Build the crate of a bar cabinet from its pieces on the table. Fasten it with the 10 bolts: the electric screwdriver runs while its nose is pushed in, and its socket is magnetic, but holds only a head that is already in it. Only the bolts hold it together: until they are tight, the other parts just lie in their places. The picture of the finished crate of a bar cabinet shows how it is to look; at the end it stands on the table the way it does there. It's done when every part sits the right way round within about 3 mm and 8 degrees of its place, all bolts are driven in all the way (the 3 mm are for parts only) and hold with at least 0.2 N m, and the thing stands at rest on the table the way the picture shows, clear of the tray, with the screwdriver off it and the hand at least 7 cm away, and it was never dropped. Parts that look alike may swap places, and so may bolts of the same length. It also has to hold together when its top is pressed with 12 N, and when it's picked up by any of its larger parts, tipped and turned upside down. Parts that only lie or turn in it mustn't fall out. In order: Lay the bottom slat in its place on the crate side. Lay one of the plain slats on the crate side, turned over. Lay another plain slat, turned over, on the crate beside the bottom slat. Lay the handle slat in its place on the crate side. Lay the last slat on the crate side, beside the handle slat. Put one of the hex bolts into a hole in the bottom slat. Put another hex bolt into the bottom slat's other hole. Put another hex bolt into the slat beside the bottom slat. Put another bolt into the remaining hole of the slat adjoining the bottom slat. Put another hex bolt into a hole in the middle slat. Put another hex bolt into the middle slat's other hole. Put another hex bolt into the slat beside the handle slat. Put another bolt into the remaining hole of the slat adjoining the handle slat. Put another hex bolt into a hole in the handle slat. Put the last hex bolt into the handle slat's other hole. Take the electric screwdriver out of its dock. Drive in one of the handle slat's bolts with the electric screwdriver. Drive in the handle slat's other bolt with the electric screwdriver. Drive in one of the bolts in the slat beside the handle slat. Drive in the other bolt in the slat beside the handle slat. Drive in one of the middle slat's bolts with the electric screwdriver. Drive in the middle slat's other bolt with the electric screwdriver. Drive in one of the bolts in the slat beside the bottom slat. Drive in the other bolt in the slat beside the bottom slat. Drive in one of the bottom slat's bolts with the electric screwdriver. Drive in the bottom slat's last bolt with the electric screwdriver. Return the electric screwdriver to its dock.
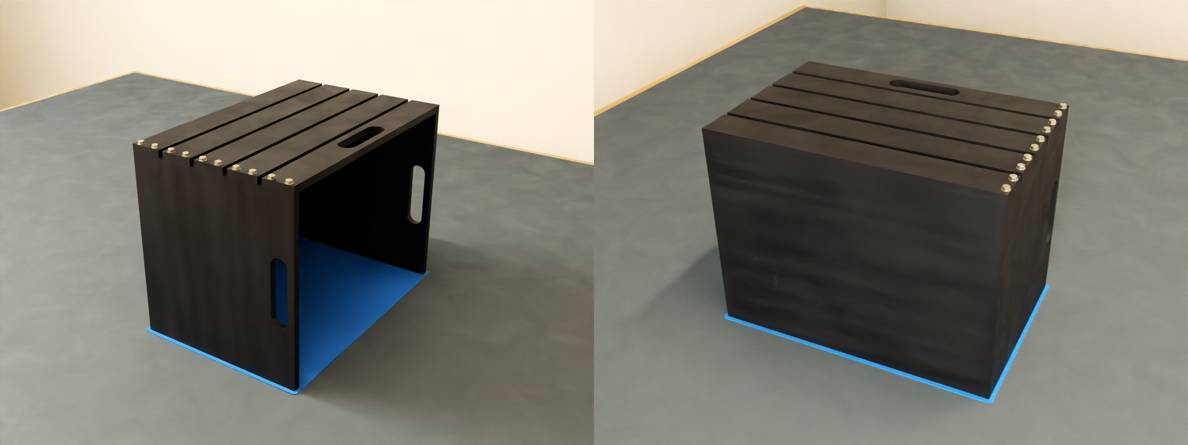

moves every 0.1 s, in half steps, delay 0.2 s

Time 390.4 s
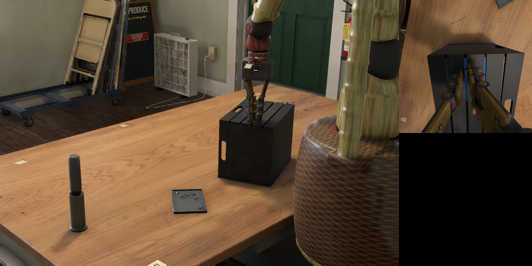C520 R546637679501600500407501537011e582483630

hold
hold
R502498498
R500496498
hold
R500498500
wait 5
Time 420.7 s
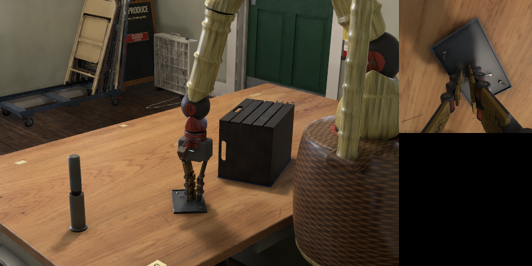C520 R500686636500600500408500539012e534519623

hold
hold
hold
hold
hold
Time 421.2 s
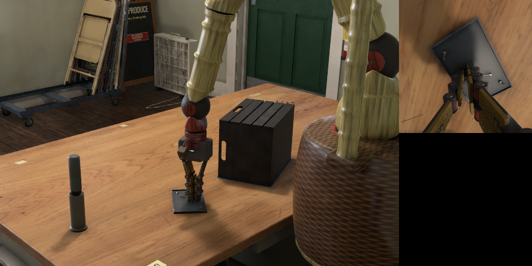C520 R500686636500600500408500539006e534519623

hold
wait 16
R502488498
R502472498
R505448503
R510426509500498500500
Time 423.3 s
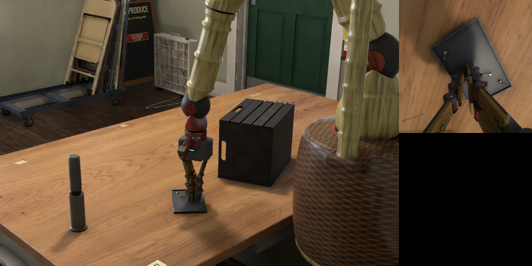C520 R500685636500600500408500539006e534518623

R518408512500496500500
R519398515500494498500
R521396517500492498500
R523400518500492498500
R523400518498494498500
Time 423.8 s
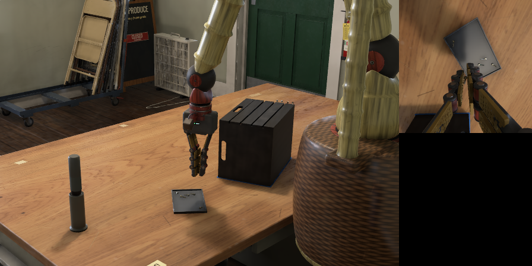C520 R503664639499600501407499536006e545503620

R521398515498494498500
R525396518500494498500
R531398526500492498500
R546420539500492498500
R565454558498494498500
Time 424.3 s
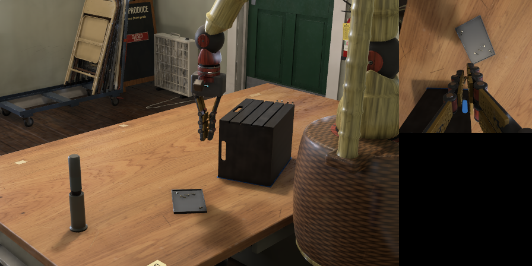C520 R510635644499600501404499529006e568482615

R579484567498494498500
R582498570500494498500
R581504568502494498500
R577506565502492498500
R574508562502492498500
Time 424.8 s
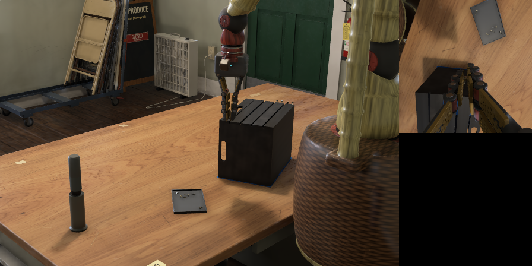C520 R527629659499600500403499524006e578478618

R570510561502494498500
R556516550502496498500
R536524531
R518524512
hold
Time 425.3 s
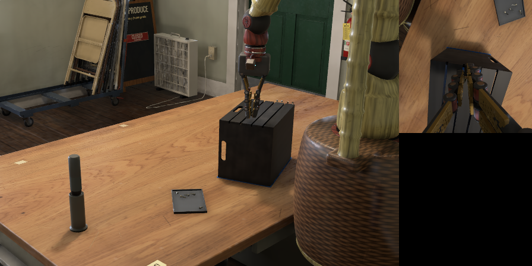C520 R543633674499600500402499519006e584479625

hold
R502496498
hold
hold
hold
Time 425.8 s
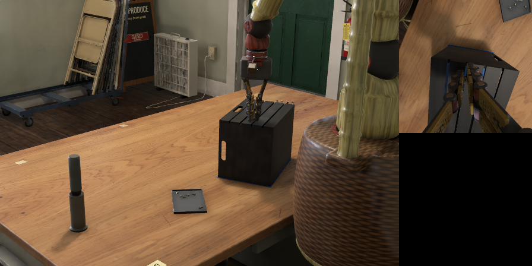C520 R544635674500600501402500519006e583481627

hold
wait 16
R502500500500498500500
R504504501
R506506501
R504504499498500500500
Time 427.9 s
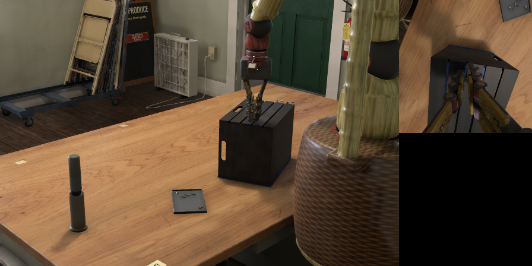C520 R544636675500600501402500518006e583481627

R504502499
hold
hold
R502496498
hold
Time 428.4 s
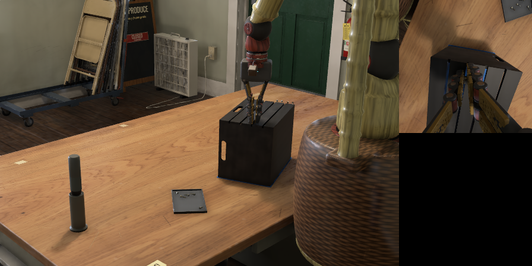C520 R545637675500600500402500518006e582482629

hold
hold
R502498500500500500514
R502496500500500500505
R502496498
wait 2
